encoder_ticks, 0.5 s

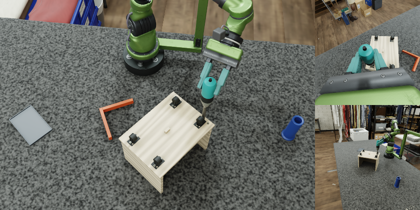R joints -36 6 24 98 -85 90 -109, 354 252 348, 76 -28 -59, -35 -94 -1, 37. Camera 894 192 1108, -52 -8 -85, -13 99 -1
1635,2115,2326,3167,1080,3067,803,37

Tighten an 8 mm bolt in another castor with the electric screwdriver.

1634,2118,2326,3175,1079,3062,812,27
